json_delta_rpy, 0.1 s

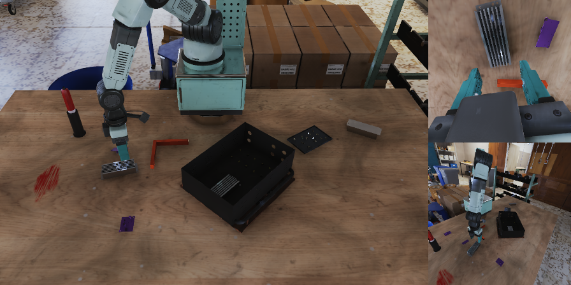R 333 -293 97, 0 0 -100, -97 -26 0, 62. Camera 1176 1 897, -74 1 -67, 1 100 0

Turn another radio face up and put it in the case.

{"arm": {"position": {"x": 1.7, "y": -5.3, "z": -6.0}}}
